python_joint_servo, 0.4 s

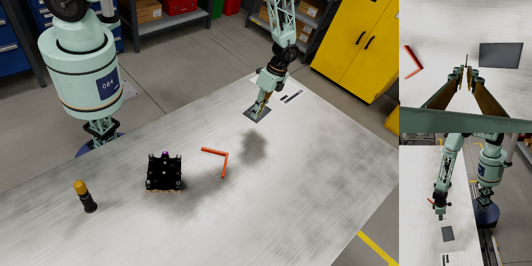R joints -30 62 93 -15 33 -115, 740 352 97, -3 -19 -98, 35 92 -19, 11. Torso joints 303. Base. Camera 877 -629 1011, -26 59 -76, 86 50 9
arm.servo_j([-0.523, 1.081, 1.629, -0.270, 0.573, -2.010])
arm.gripper.move(0.011)
torso.move(0.303)
base.move(0.000, 0.000, 0.000)

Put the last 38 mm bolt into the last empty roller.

arm.servo_j([-0.514, 1.087, 1.660, -0.493, 0.706, -1.574])
arm.gripper.move(0.000)
base.move(0.000, 0.000, 0.001)
